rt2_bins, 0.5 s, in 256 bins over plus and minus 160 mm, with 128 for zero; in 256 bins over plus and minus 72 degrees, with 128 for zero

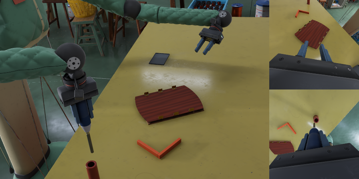R 617 -483 1071, 2 -1 -100, -70 -71 0, 36. L 912 252 962, -44 -71 -55, -84 54 -3, 40. Camera 1039 -1172 1655, -28 80 -54, 96 28 -9

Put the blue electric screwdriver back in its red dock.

0 125 115 99 129 129 127 255 128 128 127 128 128 128 162
